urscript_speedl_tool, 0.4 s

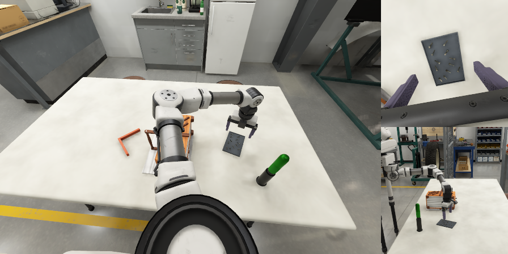R 254 593 481, 0 100 0, 91 0 -42, 110. Base. Head 5 49. Camera 687, 0 76 65, 100 0 0

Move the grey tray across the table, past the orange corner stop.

speedl(in_tool([-0.019, 0.000, 0.094, 0.00, 0.00, 0.00]), a=5)
rq_move(0)
set_base([0.000, 0.000, 0.000])
set_head([0.00, 0.00])
